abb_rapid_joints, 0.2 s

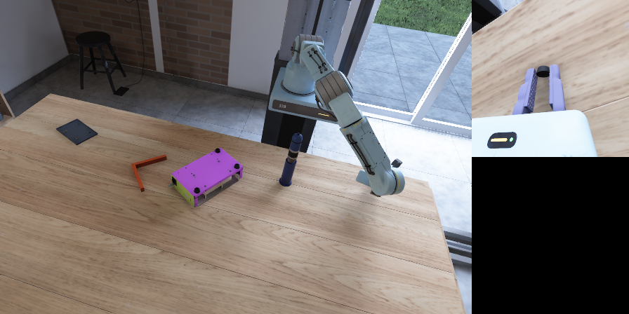R joints -11 79 41 71 -33 79 33, 465 363 25, -64 18 -74, 27 96 0, 20. Torso joints 563. Base. Camera 1322 -8 825, -71 -14 -69, -26 96 7
MoveAbsJ [-11.4,79.2,40.7,71.4,-33.1,78.7,33.1], vmax, fine, tool0;
g_MoveTo 19.8;
Set_torso [562.8];
Set_base [0.0,0.0,0.0];

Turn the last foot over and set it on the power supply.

MoveAbsJ [-11.5,85.3,42.1,62.2,-33.3,93.5,23.1], vmax, fine, tool0;
g_MoveTo 16.1;
